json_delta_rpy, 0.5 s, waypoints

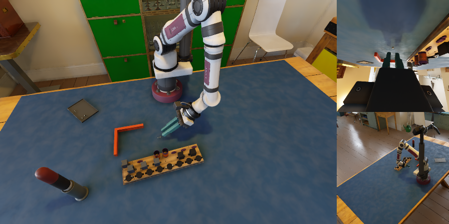R 287 -61 43, 0 -72 -70, 100 0 0, 12. Camera 654 -95 614, -63 9 -77, 18 98 -3

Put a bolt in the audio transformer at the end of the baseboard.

{"arm": {"position": {"x": -0.3, "y": 8.3, "z": -14.5}, "rotation": {"roll": -18.0, "pitch": -0.1, "yaw": -0.1}}}
